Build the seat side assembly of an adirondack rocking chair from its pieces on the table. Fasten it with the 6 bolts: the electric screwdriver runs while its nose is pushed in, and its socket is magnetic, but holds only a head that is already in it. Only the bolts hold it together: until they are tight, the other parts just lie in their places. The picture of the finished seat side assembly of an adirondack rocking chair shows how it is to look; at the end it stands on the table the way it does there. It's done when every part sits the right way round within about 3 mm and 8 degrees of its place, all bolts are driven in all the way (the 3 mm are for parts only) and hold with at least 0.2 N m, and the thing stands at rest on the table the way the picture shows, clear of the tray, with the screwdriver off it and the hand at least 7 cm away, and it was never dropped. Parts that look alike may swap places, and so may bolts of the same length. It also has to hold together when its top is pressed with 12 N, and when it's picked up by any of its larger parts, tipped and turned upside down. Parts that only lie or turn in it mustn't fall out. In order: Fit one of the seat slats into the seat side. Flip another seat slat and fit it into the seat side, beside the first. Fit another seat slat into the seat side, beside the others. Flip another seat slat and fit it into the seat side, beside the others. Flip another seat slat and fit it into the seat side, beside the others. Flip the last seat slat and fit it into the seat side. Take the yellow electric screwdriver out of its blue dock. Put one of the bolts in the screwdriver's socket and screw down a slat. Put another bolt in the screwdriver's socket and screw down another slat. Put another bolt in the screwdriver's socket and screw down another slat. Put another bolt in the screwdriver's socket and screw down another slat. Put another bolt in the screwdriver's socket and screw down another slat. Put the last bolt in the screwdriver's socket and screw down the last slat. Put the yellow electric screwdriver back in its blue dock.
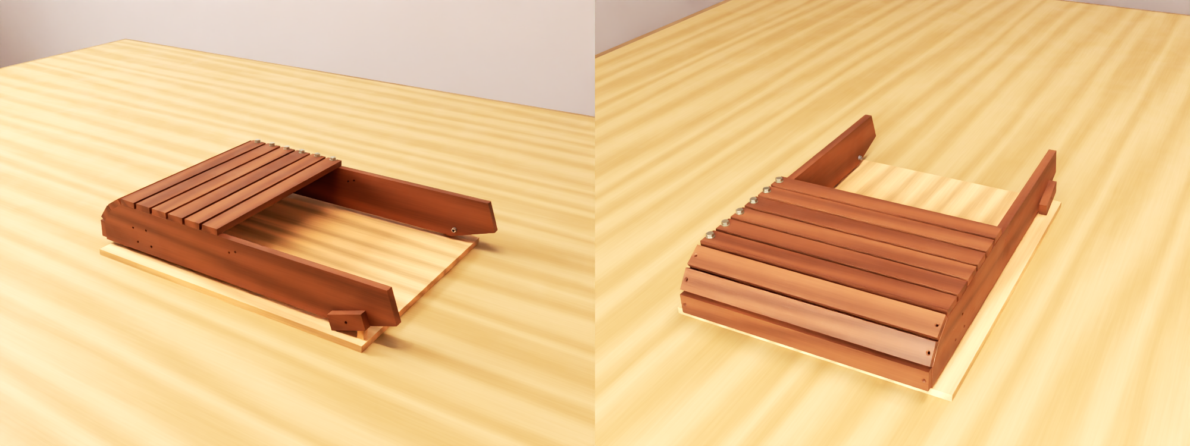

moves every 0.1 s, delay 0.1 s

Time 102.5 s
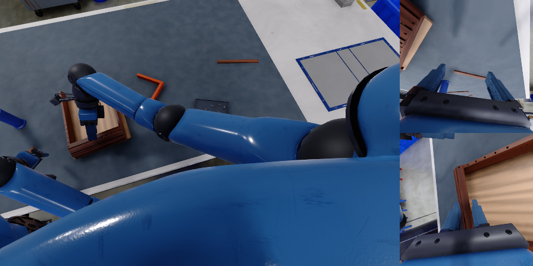C568 R398662310478584450462540583024e481612301 L353662281456587523453500412094e440651235

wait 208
R500498501
R501496502
R505493505501499501500
R510491509502498502522
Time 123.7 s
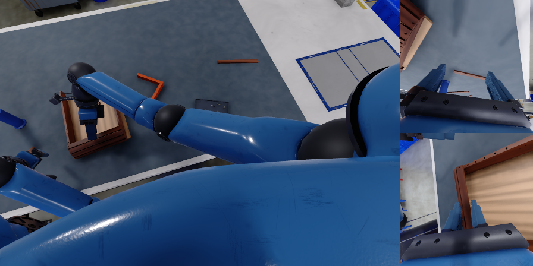C568 R401659312478584450463540584024e484609301 L355660283456587524452500412094e442649236

R517491515503495503500
R524492521505492505500
R530496527508489508500
R533500531509485510500
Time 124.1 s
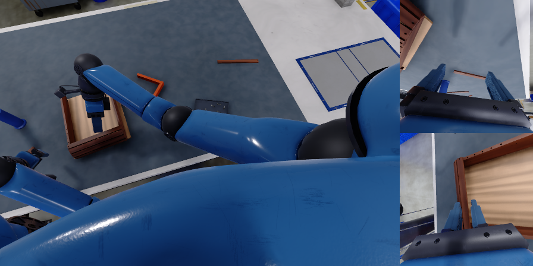C568 R408656318477585453455534583024e489614303 L355660283456587524452500412094e442649236

R533502535510483510500
R532503537511483509500
R532503538512482509500
R532504538512481509500
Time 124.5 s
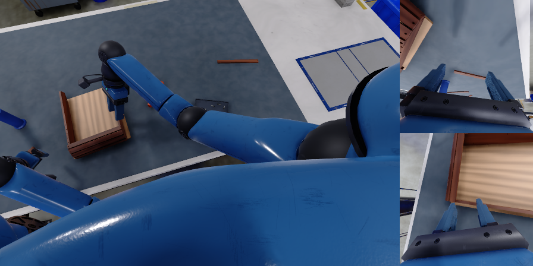C568 R420658333474588460432513572046e496623306 L353662281456587523453500412094e439651235

R533504537512481508500
R534504536512481507500
R534505534512480506500
R535505533512480505500
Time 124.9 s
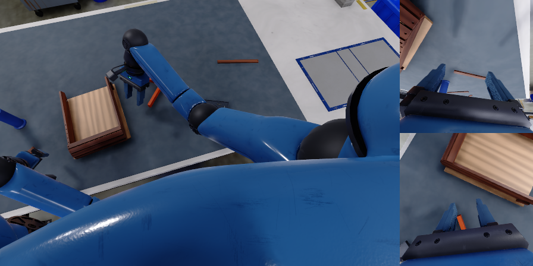C568 R434660349473591469413491549046e504625311 L353662281456587523453500412094e440651235

R535504533512480505500
R536503532511480504500
R537503530511480503500
R537503529511479502500
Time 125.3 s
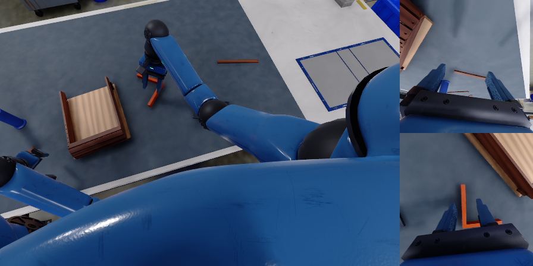C568 R450662364474593476404478518046e511627315 L353662281456587523453500412094e440651235

R537503528511479502500
R539503528511479502500
R540504526510479501500
R540504526509479500500
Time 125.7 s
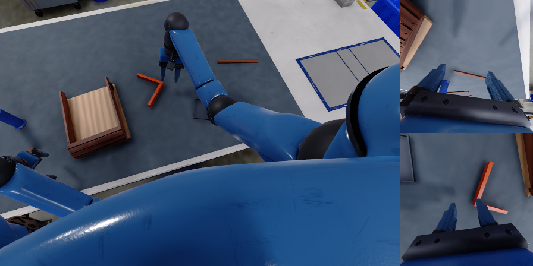C568 R467664377476596484405473483046e518627318 L353662281456587523453500412094e440651235

R540504525509479499500
R541503524509478499500
R542503522508478498500
R543503521507478498500
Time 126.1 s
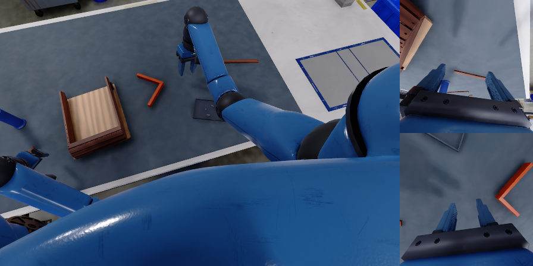C568 R485665389480598490417478449046e525627322 L353662281456587523453500412094e440651235

R544503519507478498500
R546504519507478497500
R547505518506478496500
R547504518505478496500
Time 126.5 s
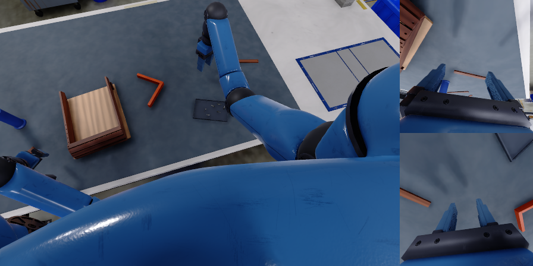C568 R505667398486599494438487422046e532626325 L353662281456587523453500412094e440651235

R547503517504478496500
R548503517504478496500
R548504517503478496500
R547504517503479496500
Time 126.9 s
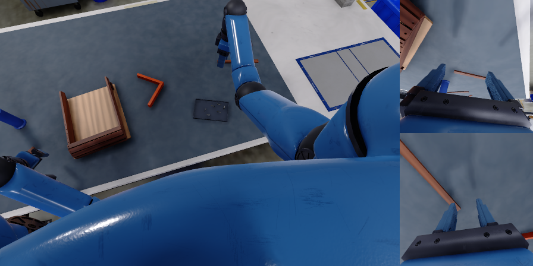C568 R529667406493600497467495406046e542621330 L355660283456587524452500412094e442649236

R542504517502482496500
R536505517501485496500
R526504515501488498500
R517502511501492499500
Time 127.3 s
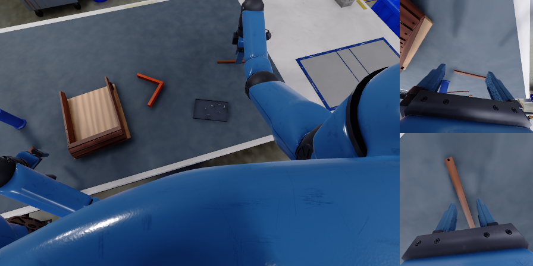C568 R548669414499600498495498400046e549615335 L355660283456586524452500412094e442649236

R509500506
R503499501501499499500
hold
R499500500
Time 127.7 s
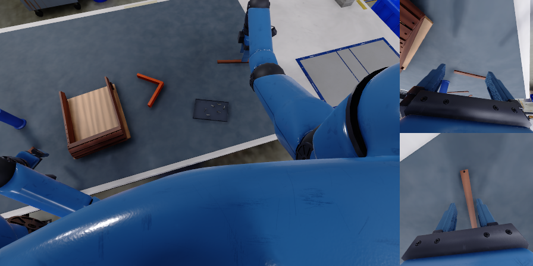C568 R550672417500600499503499400046e549614337 L353662281456586523453500412094e439651235

hold
hold
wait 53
R499500499500500500486
R496502498
